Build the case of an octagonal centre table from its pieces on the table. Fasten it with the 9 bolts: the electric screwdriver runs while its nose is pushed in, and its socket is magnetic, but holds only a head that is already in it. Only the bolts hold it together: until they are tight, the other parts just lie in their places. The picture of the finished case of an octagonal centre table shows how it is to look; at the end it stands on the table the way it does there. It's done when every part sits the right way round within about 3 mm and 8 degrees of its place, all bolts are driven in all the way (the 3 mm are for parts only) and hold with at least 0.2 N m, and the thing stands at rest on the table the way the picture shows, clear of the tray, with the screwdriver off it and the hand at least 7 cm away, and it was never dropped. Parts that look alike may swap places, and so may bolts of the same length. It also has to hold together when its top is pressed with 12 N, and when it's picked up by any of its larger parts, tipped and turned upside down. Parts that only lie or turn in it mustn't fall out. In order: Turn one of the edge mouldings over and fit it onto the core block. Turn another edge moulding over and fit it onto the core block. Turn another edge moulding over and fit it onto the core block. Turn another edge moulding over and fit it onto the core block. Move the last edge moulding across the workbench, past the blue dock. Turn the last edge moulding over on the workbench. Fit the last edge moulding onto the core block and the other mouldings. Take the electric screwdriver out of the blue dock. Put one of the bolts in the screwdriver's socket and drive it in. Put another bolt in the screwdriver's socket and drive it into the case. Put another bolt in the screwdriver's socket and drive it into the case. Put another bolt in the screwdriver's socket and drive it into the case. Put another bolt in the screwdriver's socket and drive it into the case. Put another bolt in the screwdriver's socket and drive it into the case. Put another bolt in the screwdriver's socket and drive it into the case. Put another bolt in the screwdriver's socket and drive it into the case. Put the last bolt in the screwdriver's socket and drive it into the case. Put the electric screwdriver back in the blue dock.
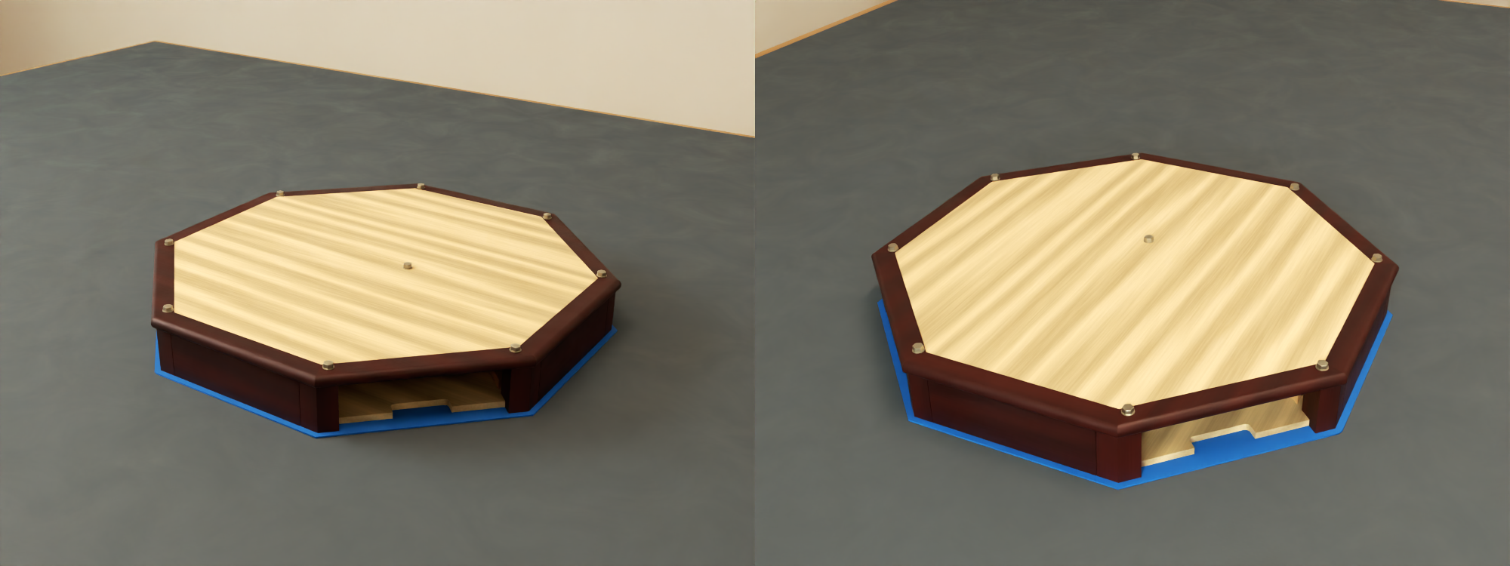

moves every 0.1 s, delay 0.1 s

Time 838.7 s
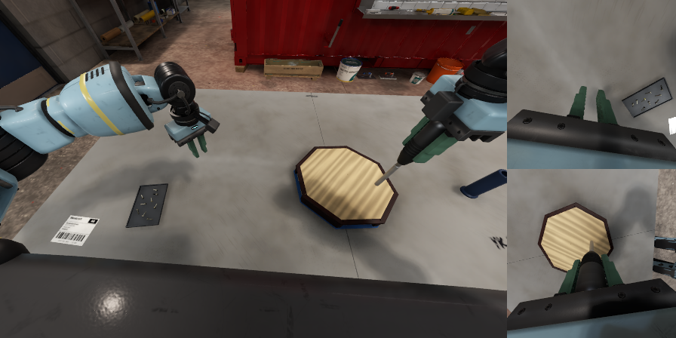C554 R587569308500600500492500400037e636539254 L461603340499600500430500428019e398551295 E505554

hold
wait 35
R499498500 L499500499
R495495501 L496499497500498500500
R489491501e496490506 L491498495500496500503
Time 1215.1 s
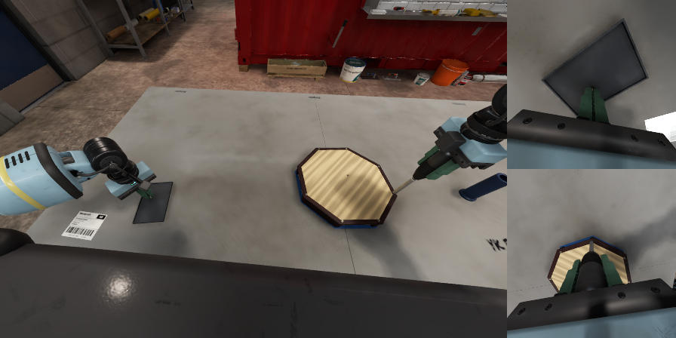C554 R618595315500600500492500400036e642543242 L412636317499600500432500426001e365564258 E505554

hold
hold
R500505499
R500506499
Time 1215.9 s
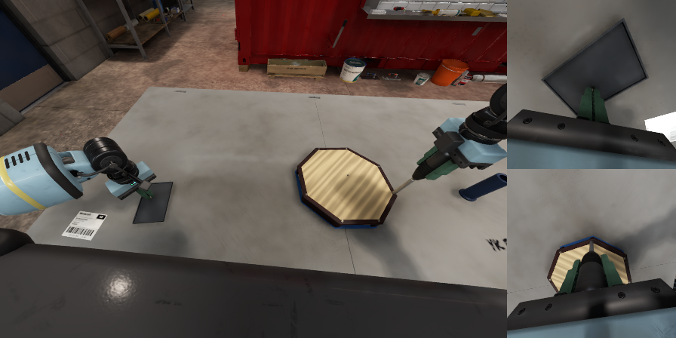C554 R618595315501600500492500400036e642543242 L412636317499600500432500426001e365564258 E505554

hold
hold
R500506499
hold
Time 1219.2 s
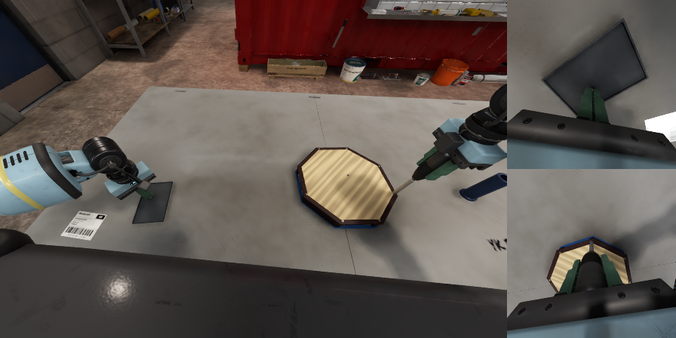C554 R618596315500600500492500400036e641556243 L412636317499600500432500426001e365564257 E505554

hold
hold
hold
hold
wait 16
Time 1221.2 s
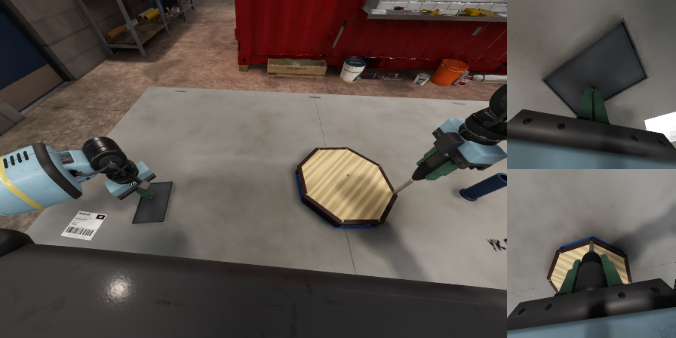C554 R618596315500600500492500400036e640558243 L412636317499600500432500426001e365564258 E505554

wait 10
R500505499 L501499500
R500504499 L502496500500499499500
R500502500 L505492500500499497500
R500500500 L512487500499498495500
R500498500 L520482500498496491500
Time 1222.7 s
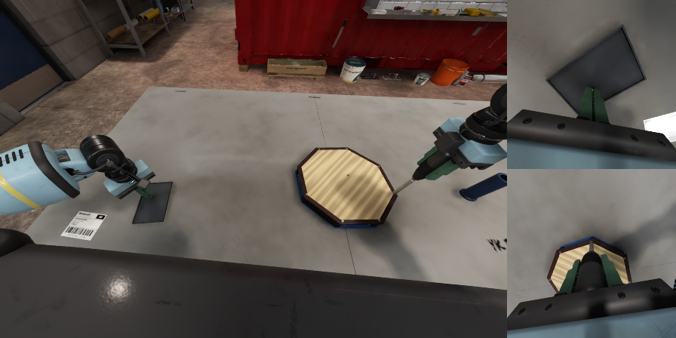C554 R618595315500600500492500400036e640558243 L414632316504600500434502425001e365563257 E505554

R499492499 L529479500498494487500
R496484499 L537478500497492483500
R490475499e499491506 L545479500496491480500
R483474500e498485509 L551482501495490478500
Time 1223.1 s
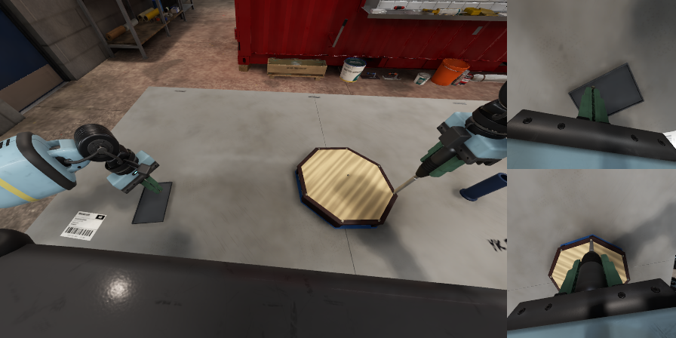C554 R615589314500600500492500400036e640556245 L430622317528596497445514418001e365563259 E505554

R476473502e497482512 L555484500494490478500
R469473502e495481516 L556486500493491478500
R462476501e493480518 L556489499493491478500
R457478500e491477518 L555489500493491478500
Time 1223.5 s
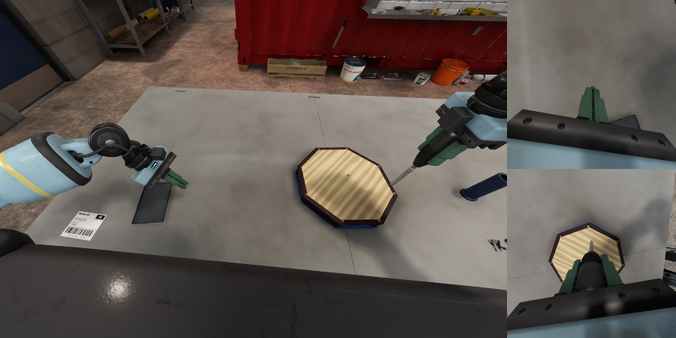C554 R602578315500600500492500400036e638547251 L455616316558581494464520409001e370569263 E505554

R454480500e489475519 L555490500492492477500
R454483500e487477521 L555491500491493477500
R453487501e484480523 L555492500490493478500
R452488502e481481525 L555492500490494478500
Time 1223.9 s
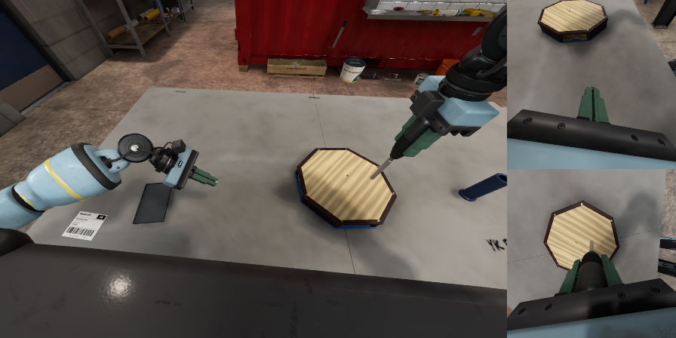C554 R582571315501600500492500400036e632538261 L479612317583556492481516403001e378580268 E505554

R452488502e478479524 L554492500490495478500e527532507
R452490500 L550494499489496480500
R452489500 L544493501491496482500
R453496500 L536499499492497485500
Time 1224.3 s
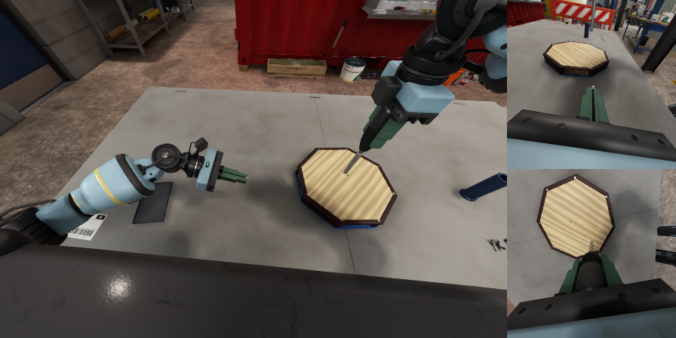C554 R560567316501600500492500400036e621531272 L501609317596527492490504401001e391594270 E505554

R452495501e470491524 L526497500495498489500
R452496501 L516497500497499493500
R452497500 L508499500498499496500
R452497500 L503500501
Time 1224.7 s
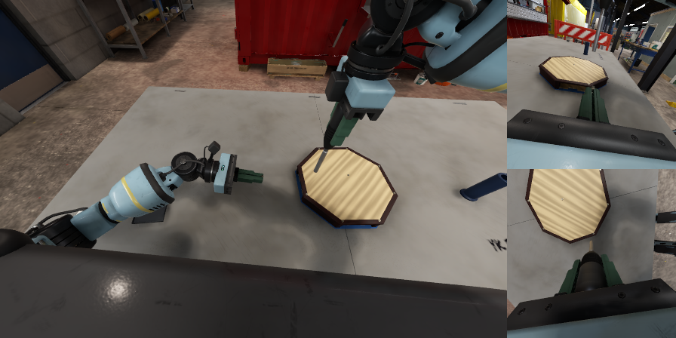C554 R539565316501600500492500400036e606527283 L509608317599514493493500400001e398600269 E505554

R452499502
R453500502
R457502501
R463504500 L500500499
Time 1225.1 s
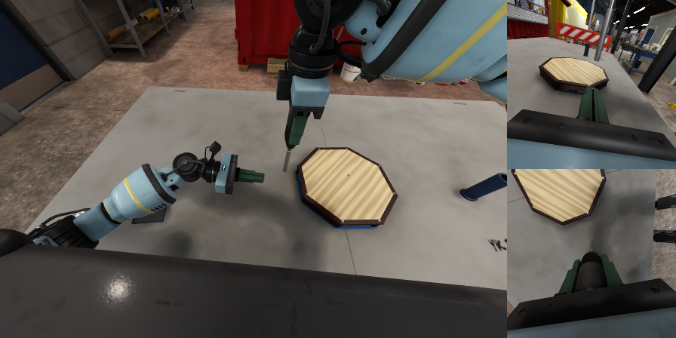C554 R519565317501600500492500400036e589526290 L510608317599514493493499400001e398600269 E505554

R472505500e477498506
R481505500
R490503500
R496503500
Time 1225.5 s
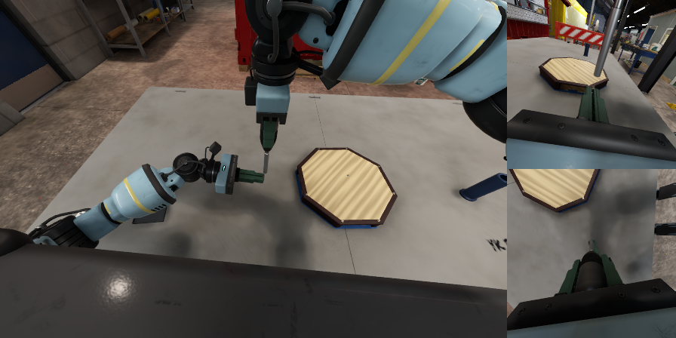C554 R509568317500600500492500400036e581526293 L510608317599514493493499400001e398600269 E505554

hold
hold
R500499500
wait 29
R500501500
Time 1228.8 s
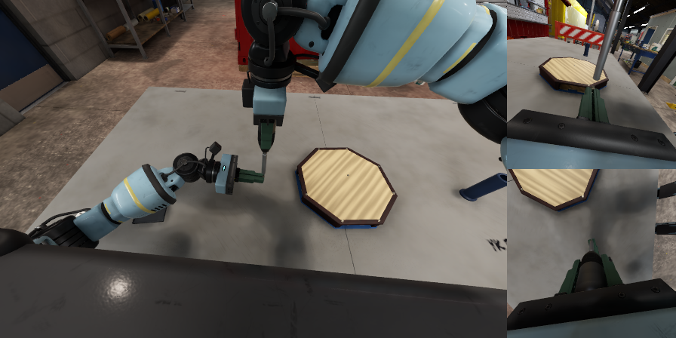C554 R509568317500600500492500400036e581526293 L510608317599514493493499400001e398600269 E505554

R501505500
R501507501
R500507501
R500504500 L500499500
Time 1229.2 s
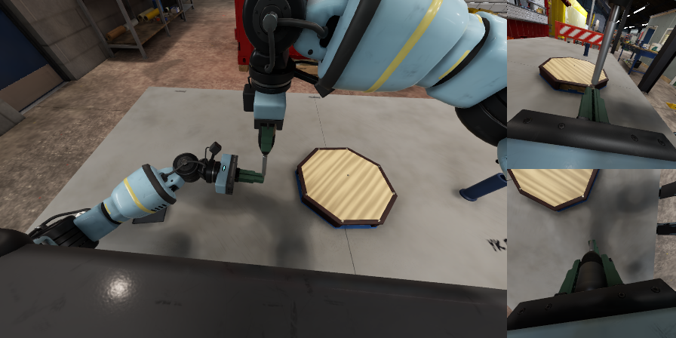C554 R509572317500600500492500400036e581528293 L510608317599514493493499400001e398600269 E505554

R500502500
R500501500
hold
R500500500
hold
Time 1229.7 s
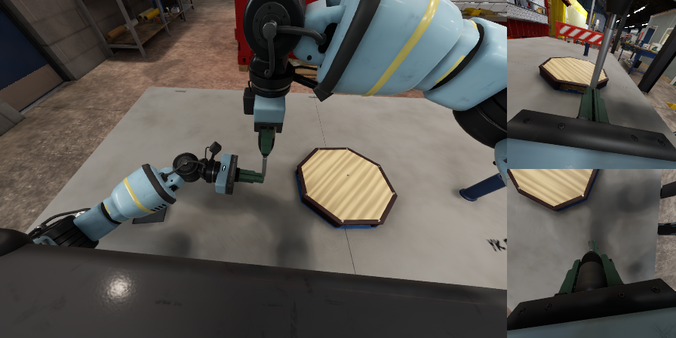C554 R509572317500600500492500400036e582529293 L510608317599515493493499400001e398600269 E505554

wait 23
R500500499
hold
R499500499
hold
hold
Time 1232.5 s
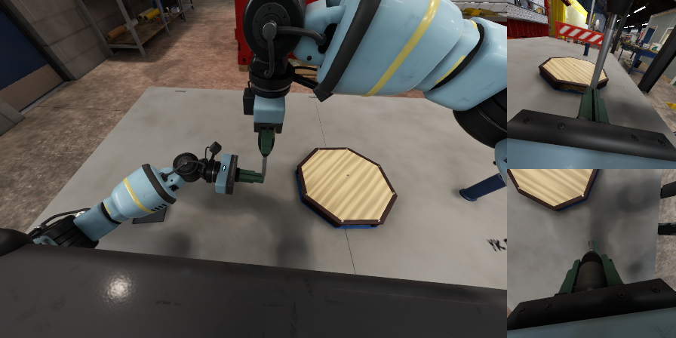C554 R509572317501600500492500400036e581528293 L510608317599515493493499400001e398600269 E505554

R500499500500505500500
R500499500500519500500
R501500500500531500500
R501500500500537500500
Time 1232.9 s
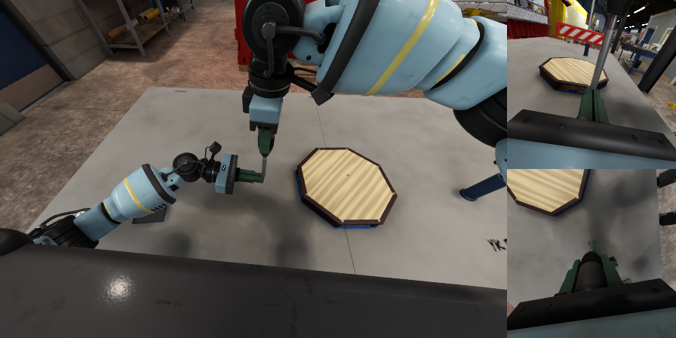C554 R509572317501600500466500406036e581528293 L510608317599515493493499400001e398600269 E505554

R501500500500529500500
R501500500500499500500
R500500500501473500500
R500500500501463500500
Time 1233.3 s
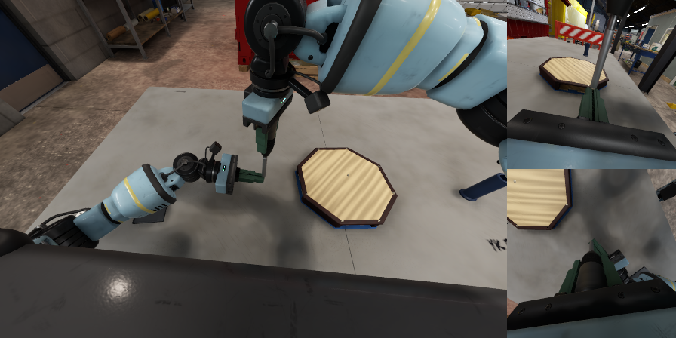C554 R509573317500600500462500407036e582528293 L510608317599515493493499400001e398600269 E505554

R500499500500461500500
R499500500500461500500
R499500500500462500500
R499500500500462500500
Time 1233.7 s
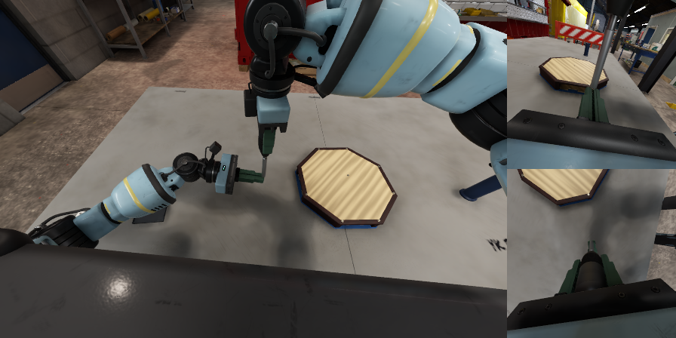C554 R509573317500600500520500402036e581530293 L510608317599515493493499400001e398600269 E505554

R500499500500476500500
R500499500500507500500
R500500500500530500500
R500500500500537500500
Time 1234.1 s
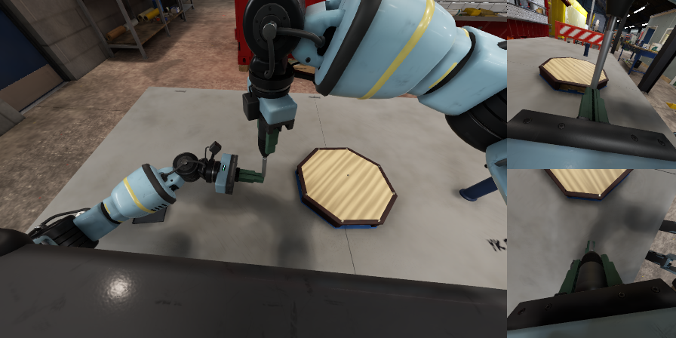C554 R509573317500600500519500402036e581531293 L510608317599514493493499400001e398600269 E505554

R500499500501530500500
R500499500501515500500
hold
hold
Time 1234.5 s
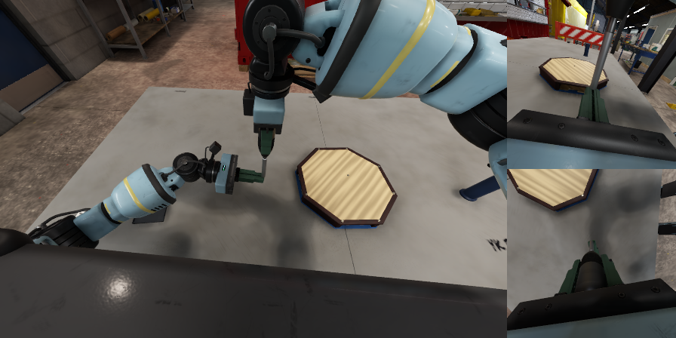C554 R509573317500600500491500400036e581530293 L510608317599514493493499400001e398600269 E505554

hold
hold
hold
Re498516502
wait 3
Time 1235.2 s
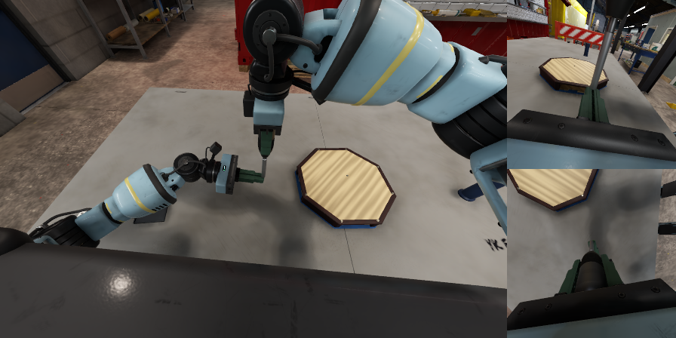C554 R509574318500600500492500400036e581536294 L510609318599514493493499400001e398601269 E505554

hold
hold
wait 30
L500501500500500500514
L500501500500500500505
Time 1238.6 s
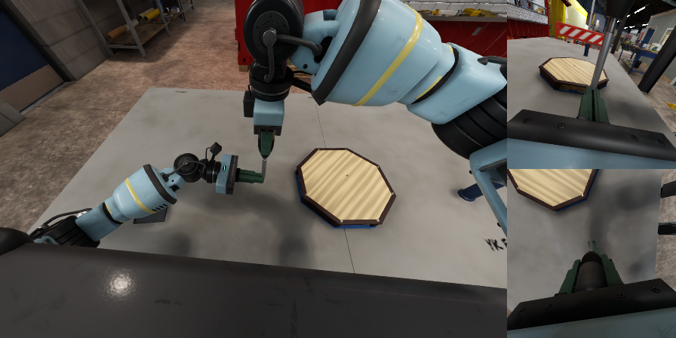C554 R509574318500600500492500400036e581535294 L510609318599514493493499400001e398601269 E505554

R500498500 L500500500500500500506
Re502493499 L499500500
R501495500 L497500500500500500503
R502492501 L494499500500500501500
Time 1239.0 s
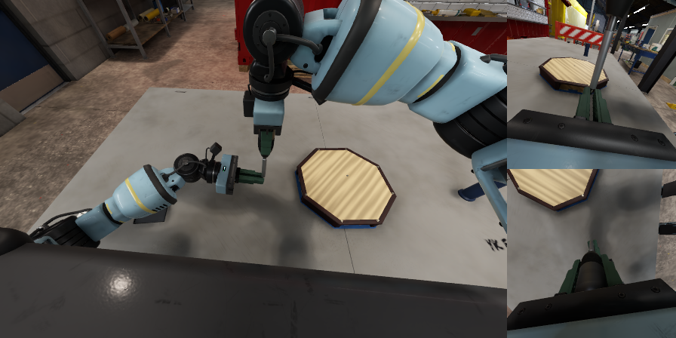C554 R509573317500600500492501400036e581533294 L509609317599514493493499400010e398600269 E505554

R505489503e504490498 L490495501501500502500
R511490507e508484496 L485492501501501505500
R519490512 L481486501502501508500
R526491519e516492494 L478479502504501511500
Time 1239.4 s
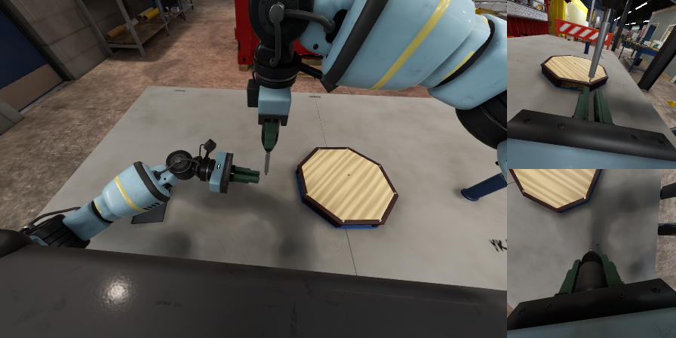C554 R513568319501600501492501400036e585526292 L504604317598520493492500400010e391594270 E505554

R533499523 L475476501504501515505
R539503526 L471471503505501518500
R541510526 L467473502505502521497
R539513526 L464473503505503521500
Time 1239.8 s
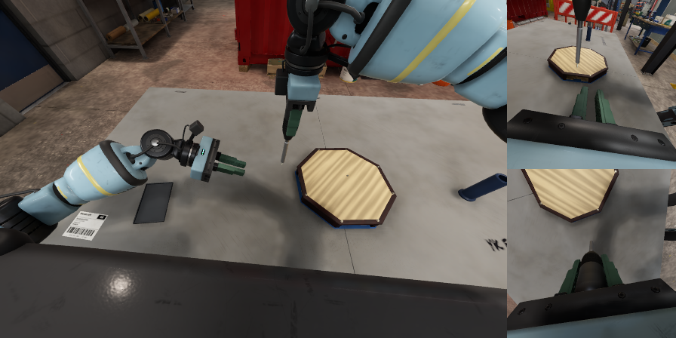C554 R528570330500600500492500400036e594530290 L492595319590543493490505401015e382577275 E505554

R536518525 L460476503505503521500
R531523521 L456478503505503521500
R524525516 L453481503505503521500
R518524511 L452484503504504521500
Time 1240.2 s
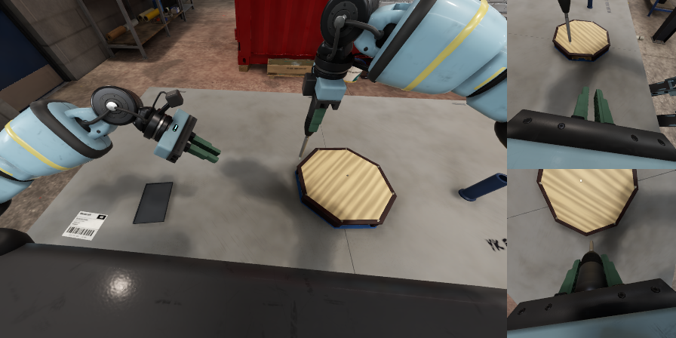C554 R543579340500600500492500400036e599536288 L474584320571570495484509402011e375562275 E505554

R510519507 L450487502504504521500
R505514504 L448490502504504521500
R501508501 L447491501503504521500
R500504500 L446493501503505521500
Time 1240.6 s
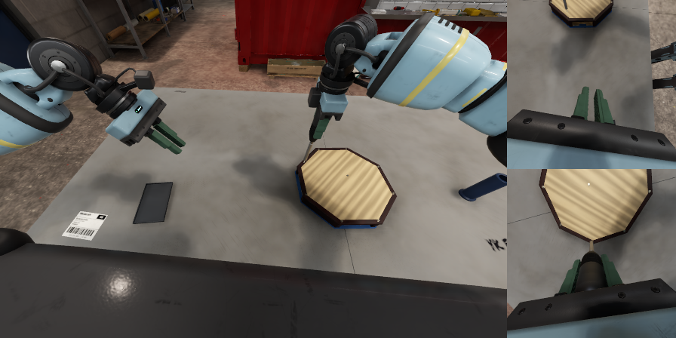C554 R547587343500600500492500400036e601539288 L451578321546589497476509403011e372553273 E505554

R500501499 L448496502503505521500
L449499503502505521500
L454499504501504519500e495490495
L462499503501504515500
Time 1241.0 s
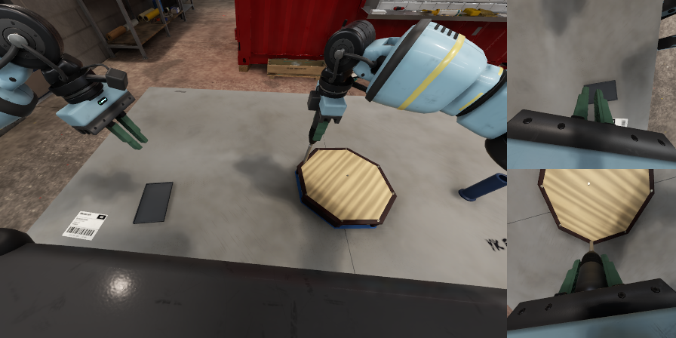C554 R548588343500600500492500400036e601540288 L429577322516599498468504405011e369548270 E505554

L471499501501503511500
L480499501501502508500
L489500500500501505500
L496500500
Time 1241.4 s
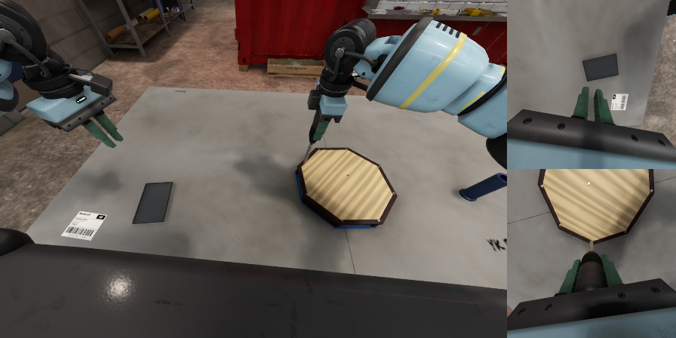C554 R547587343500600500492500400036e601539287 L417576322501600500464500407011e368547268 E505554

L499500500500500501500
hold
hold
hold
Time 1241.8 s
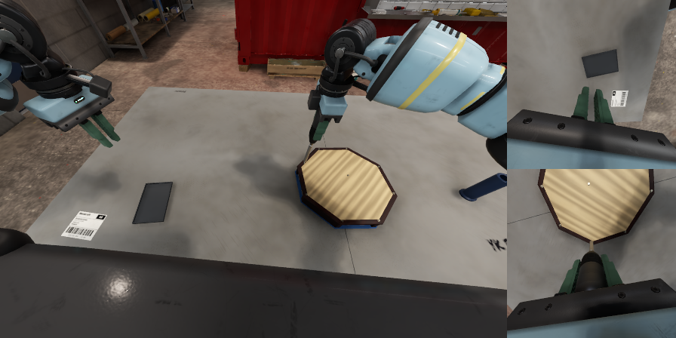C554 R547588343500600500492500400036e601539287 L417576322500600500464499407011e368547268 E505554

hold
hold
hold
hold
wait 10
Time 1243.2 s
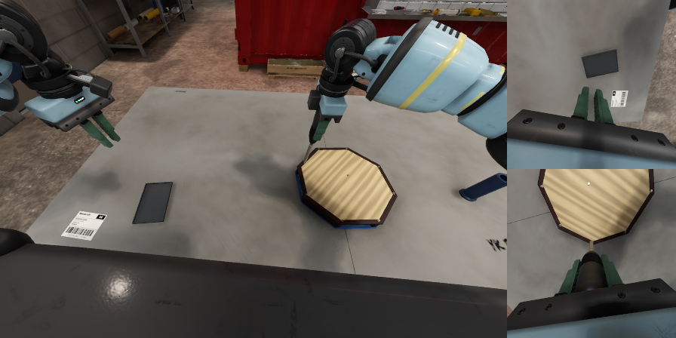C554 R547588343500600500492500400036e601539287 L417576322500600500464499407011e368547268 E505554

hold
hold
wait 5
R499500500
R498502501
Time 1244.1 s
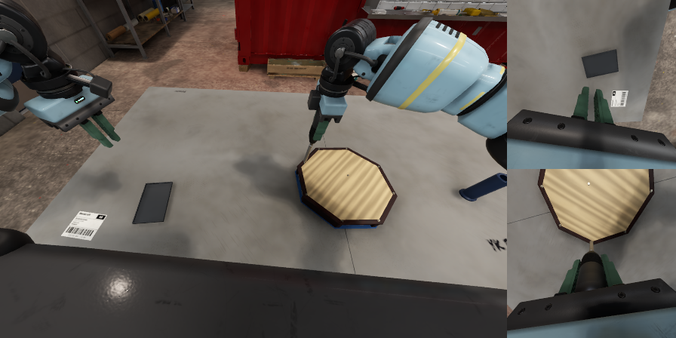C554 R547588343500600500492500400036e601539288 L417576322500600500464499407011e368547268 E505554

R497505501
R496506501
R497505501
R499504500
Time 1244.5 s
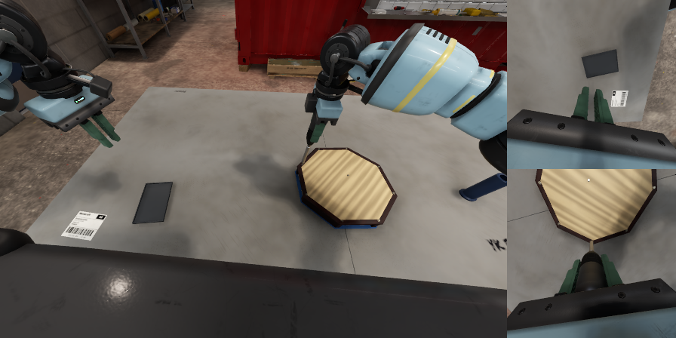C554 R546590343501600500492500400036e600541288 L417576322500600500464499407011e368547268 E505554

R500503500
R500501500
R500500500
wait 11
R499500500
R499500499
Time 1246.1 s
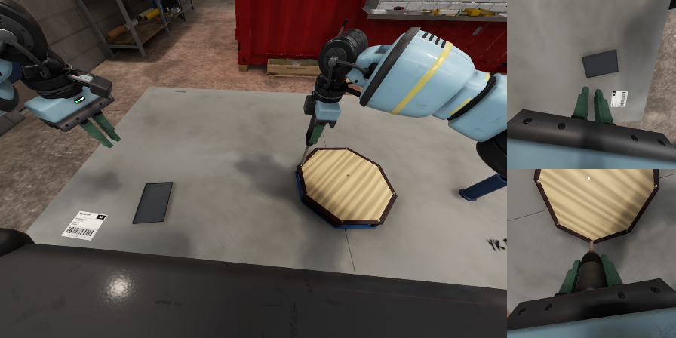C554 R546591343500600500492500400036e600541288 L417576322500600500464499407011e368547268 E505554

R499499499
R499499499
hold
hold
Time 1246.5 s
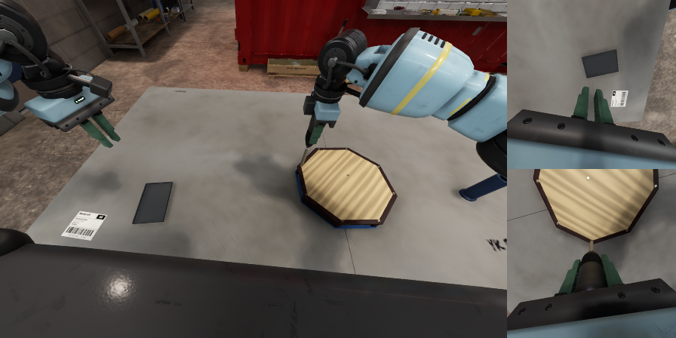C554 R546591343501600500492500400036e600541288 L417576322500600500464499407011e368547268 E505554

R500499500
hold
R501500501
hold
hold
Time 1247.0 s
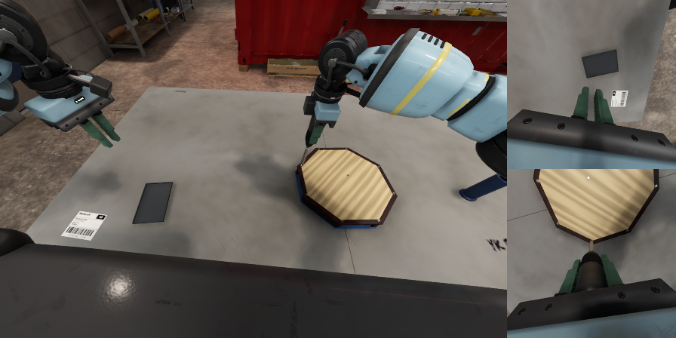C554 R546592343500600500492500400036e600541288 L417576322500600500464499407011e368547268 E505554

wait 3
Re500506500
hold
hold
L500500500
